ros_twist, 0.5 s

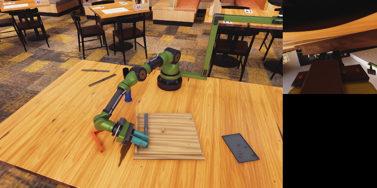R 544 -5 39, -10 92 -37, -99 -10 2, 22. Camera 1059 164 720, -75 -26 -60, -31 95 -2

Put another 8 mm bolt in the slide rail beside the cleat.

twist: {linear: {x: -0.016, y: 0.080, z: 0.048}, angular: {x: -0.20, y: -0.25, z: 0.34}}
gripper: {position: 0.022}
